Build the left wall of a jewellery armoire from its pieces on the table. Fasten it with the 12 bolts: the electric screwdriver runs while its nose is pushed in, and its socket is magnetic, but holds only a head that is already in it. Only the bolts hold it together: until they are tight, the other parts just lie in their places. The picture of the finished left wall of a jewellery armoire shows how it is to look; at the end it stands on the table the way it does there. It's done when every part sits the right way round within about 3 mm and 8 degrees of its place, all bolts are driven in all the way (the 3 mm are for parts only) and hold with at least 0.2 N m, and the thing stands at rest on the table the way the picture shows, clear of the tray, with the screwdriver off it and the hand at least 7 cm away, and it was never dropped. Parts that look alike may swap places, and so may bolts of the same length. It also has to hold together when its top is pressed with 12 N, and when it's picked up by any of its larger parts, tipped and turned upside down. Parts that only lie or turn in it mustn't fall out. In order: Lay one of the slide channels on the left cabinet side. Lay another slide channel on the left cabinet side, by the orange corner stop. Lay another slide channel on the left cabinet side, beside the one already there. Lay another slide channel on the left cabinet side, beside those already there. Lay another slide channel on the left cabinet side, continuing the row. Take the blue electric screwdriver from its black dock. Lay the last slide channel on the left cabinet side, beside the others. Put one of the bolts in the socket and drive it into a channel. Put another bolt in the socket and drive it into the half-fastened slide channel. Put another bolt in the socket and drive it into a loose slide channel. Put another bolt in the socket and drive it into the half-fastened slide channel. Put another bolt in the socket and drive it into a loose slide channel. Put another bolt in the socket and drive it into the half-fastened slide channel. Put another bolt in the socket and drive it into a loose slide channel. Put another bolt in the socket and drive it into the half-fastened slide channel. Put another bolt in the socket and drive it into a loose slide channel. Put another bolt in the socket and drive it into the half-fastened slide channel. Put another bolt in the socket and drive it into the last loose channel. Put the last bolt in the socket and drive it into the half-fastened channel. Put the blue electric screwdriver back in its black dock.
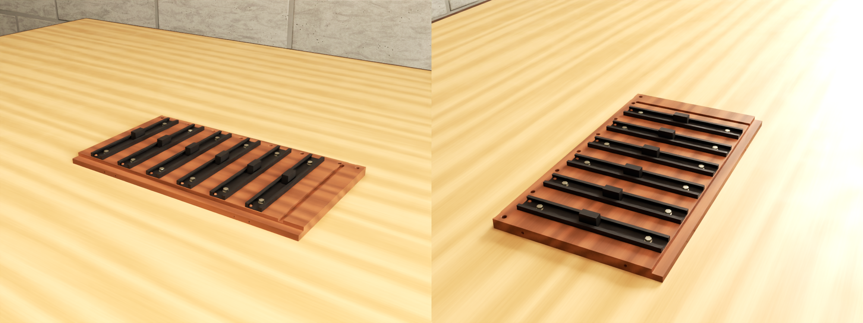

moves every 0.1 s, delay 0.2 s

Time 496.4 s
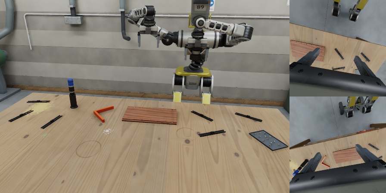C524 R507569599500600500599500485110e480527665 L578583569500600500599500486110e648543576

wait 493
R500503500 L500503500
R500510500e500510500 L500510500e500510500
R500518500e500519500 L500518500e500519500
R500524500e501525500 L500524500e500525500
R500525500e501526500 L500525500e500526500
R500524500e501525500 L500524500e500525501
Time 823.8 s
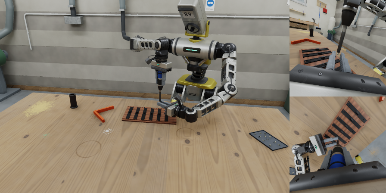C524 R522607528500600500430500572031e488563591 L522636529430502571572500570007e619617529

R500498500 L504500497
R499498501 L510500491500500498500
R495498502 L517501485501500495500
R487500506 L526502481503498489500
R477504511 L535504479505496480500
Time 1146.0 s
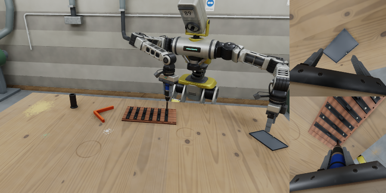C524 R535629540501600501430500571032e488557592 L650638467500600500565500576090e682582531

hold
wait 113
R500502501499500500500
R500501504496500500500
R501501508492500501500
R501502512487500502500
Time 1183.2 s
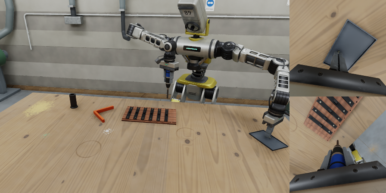C524 R537614556500600500430500572032e483544602 L656657474497600504418500443002e686583535

R494492487 L497493502500502501500
R488486476 L489487504501507503500
R484480466 L480486508502513505500
R481477461 L467488513503520508500
R481477460 L458491517504526511500
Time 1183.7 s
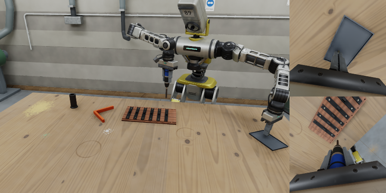C524 R534611551500600500430500572032e484544601 L654654475495600505416499446002e687582536

R483482465 L452493520505530513500
R487489473 L450495521505531514500
R492496484 L449495521504531515500
R496500492 L449495522502531516500e486507489
L450495522500530518500
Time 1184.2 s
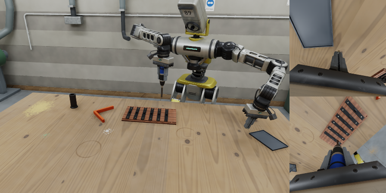C524 R525601531501600500430500572032e490545595 L629649485479596519402480496002e683585533

L450495522499529519500
L450495522499528520500
R500499500 L449495521499528520500
L450494520498528521500
L450494520496527522500
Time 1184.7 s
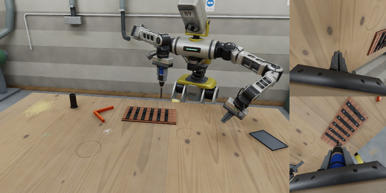C524 R524602530500600500430500571032e491546594 L602646497463586535426450545002e675590528

L450495521494525523500
L449494521494523524500
L450493521494523525500
L450493521493522526500
L450493521492521526500
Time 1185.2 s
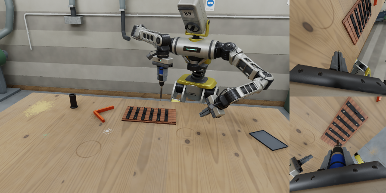C524 R524602530500600500430500572032e491546594 L575643507450572549480436574002e662599523

L451493521491520527500
L451494521490519528500
L451494520490517529500
L451493520489515529500
L452493519489514529500
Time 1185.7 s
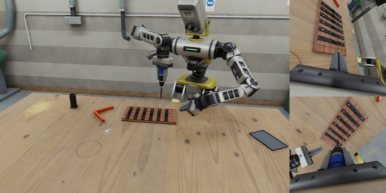C524 R524602530500600500430500572032e491546594 L548640518440553560539454580002e645609523

L456493518490513527500
L463494515491511523500
L475496511494507516500
L485497506496504510500
L494499503
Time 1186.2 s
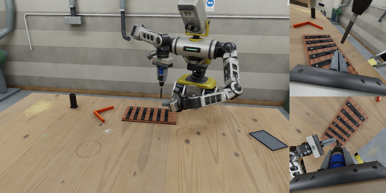C524 R524602530500600500430500572032e491546594 L526637527434534567570494571002e625616527

hold
hold
hold
L500500500
hold
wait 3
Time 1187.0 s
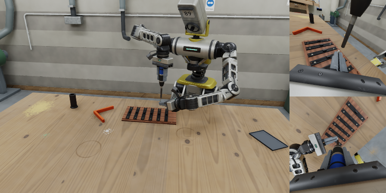C524 R524602530500600500430500572032e491546594 L523636528434532568571500570002e621617528

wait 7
R500500500
R499501499
R498504499
R497506498
R497507498
R498506499
R499505499
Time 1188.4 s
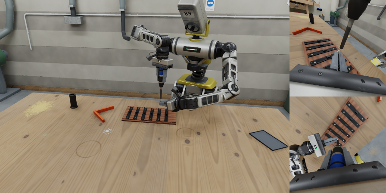C524 R523603529500600500430500572032e490547593 L523636528434532568571500570002e621616528

R500504500
R500503500
R500503500 L500499500
R500504501
R500505501
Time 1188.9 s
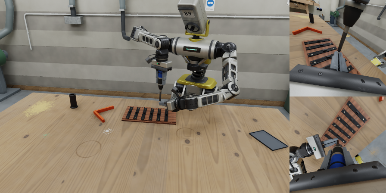C524 R523606529501600500430501572032e490548593 L523636528434532568571500570002e621617528

R500506501
R499506500
R500506500 L499497500502500503500
L499497500504500504500
L499497501507500507500
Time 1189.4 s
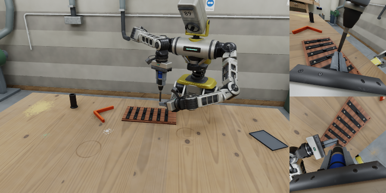C524 R523607529501600500430501572032e490549593 L523637528434533568571499570002e621616528

L498497501509500509500
L498497502511500511500
L498497502511500511500
L498498502510500509500
L499498501507500506500
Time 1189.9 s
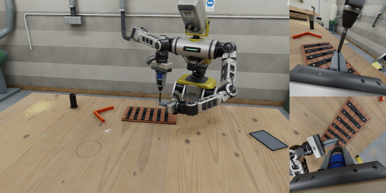C524 R523608529500600500430500572032e490549593 L522636529431516571572500570002e619620531

R501502500 L499498501504500503500
R501500501
R501499501
R500498501
R501498500 L500499500
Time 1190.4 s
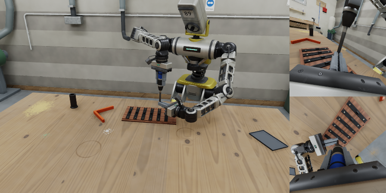C524 R523607529500600500430500572032e490549593 L522636529430502572572500570002e615622534

hold
R501500500
hold
hold
hold
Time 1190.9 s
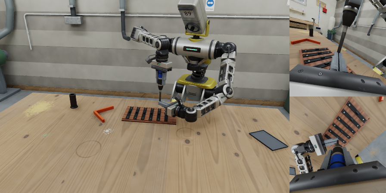C524 R523607529500600500430500572032e490548593 L522636529430502572572500570001e616622534

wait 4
L500500500500500500515
L500500500500500500507
hold
R500498501 L502500498
L506500494499500500540
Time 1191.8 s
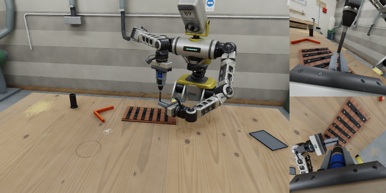C524 R523607529500600500430500572032e490548593 L522636529430502572572500570007e616622534

R501499498 L515500489497501499540
R503501494 L524500487493503497536
R507507487 L535499486485506494500
R510514480 L544497487478509491500
R513522474 L550497487472511488500
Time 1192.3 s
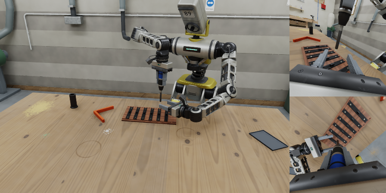C524 R524607527500600500430500572032e491549592 L530636525433510573574503568060e619620532

R514525472500500500500 L553497488469513487500
R512524475 L555496488468513487500
R509521481 L556496487468513486500
R505516489 L557495486468514486500
R502511495 L556494485468514486500
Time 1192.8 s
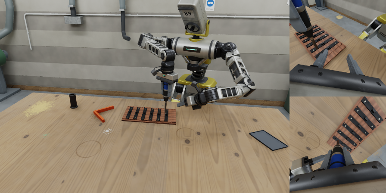C524 R530619514501600501430500572032e502557581 L557634518456561566588515545060e639609522

R500506499 L556492484468513486500
R500504500500500499500 L556491483468513486500
L552491483470513487500
L546491485474511489500
L533493489481508492500
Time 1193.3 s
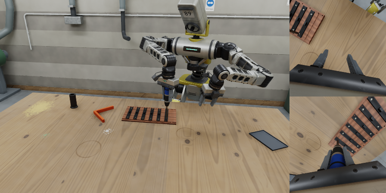C524 R531624512501600500430501572032e505561579 L587630510488596524598509515060e658594520

L521496494488505494500
L510499497
L503499499498501499500
hold
hold
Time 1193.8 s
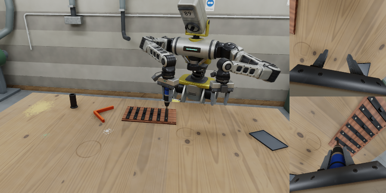C524 R531624512501600500430501572032e505561579 L600628506500600500600500504060e668588523

hold
hold
hold
hold
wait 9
R500500500
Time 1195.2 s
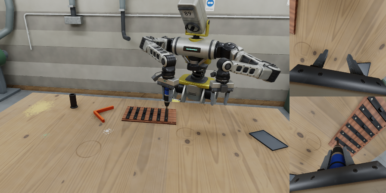C524 R531624512501600500430501572032e505561579 L600627506500600499600500503060e668588523

R499501500
R499503501
R499503501
R500503500
R500503499
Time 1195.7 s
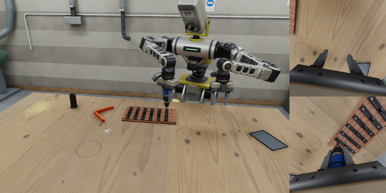C524 R531625512501600500430501572032e504561579 L600627506500600499600500503060e668588523

hold
R500500499
R501500500
R502500501
R500500502
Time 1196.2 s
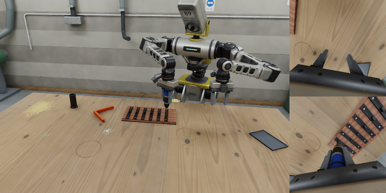C524 R531626512501600501430501572032e505562579 L600627506500600499600500503060e668588523

hold
R498499500
R498499498
R500499498
R502500499500500501500
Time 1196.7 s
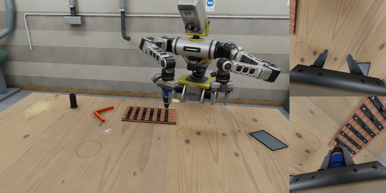C524 R531627512502600500430501572032e504562579 L600627506500600499600500503060e668588523

R502500501
R501499502
R498498502
R497499501
R498500499
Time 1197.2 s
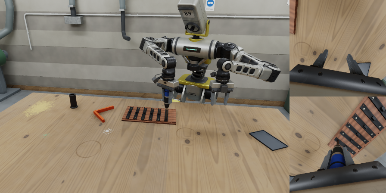C524 R531627512501600500430500572032e504562579 L600627506500600499600500503060e668588523

R500500498
R501500499
R501501501
hold
hold
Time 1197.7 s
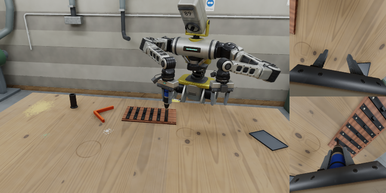C524 R531627512501600501430500572032e505562578 L600627506500600499600500503060e668588523

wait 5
R500500500
R500501500
R500502500
R500503500
R499504500
R499505500
R499506500
R499506500
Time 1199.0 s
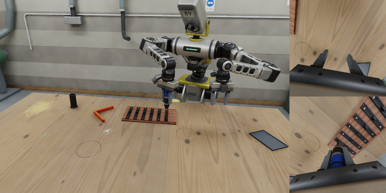C524 R531628512501600500430501572032e504563579 L600627506500600499600500503060e668588523

R500507500
hold
R499506500
hold
hold
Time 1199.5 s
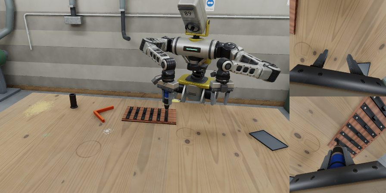C524 R531629512501600500430501572032e505563578 L600627506500600499600500503060e668588523

hold
hold
hold
hold
hold
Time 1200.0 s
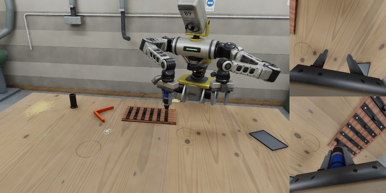C524 R531629512501600500430501572032e504563578 L600627506500600499600500503060e668588523

hold
hold
hold
hold
hold
